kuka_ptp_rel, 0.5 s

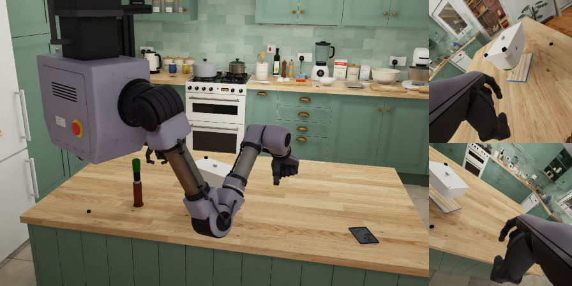R joints 13 16 120 24 -94 -3, 500 -301 313, 0 0 -100, 97 26 0, 17, tips 15 24 108, 23 69 110, 5 44 74, -11 40 66, -27 37 59. L joints 18 27 81 52 -73 -46, 543 395 167, 1 0 -100, -77 64 0, 17, tips 15 -24 109, 23 -68 110, 5 -44 74, -11 -40 66, -27 -37 59. Torso joints 581. Base. Camera -597 -984 901, 70 63 -33, 67 -74 1

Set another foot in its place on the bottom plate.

R: PTP_REL {A1 -0.05, A2 0.09, A3 0.04, A4 0.06, A5 0.01, A6 0.04}
R: GRIP(17.0)
L: PTP_REL {A1 -10.80, A2 13.16, A3 -1.94, A4 18.87, A5 5.82, A6 -12.76}
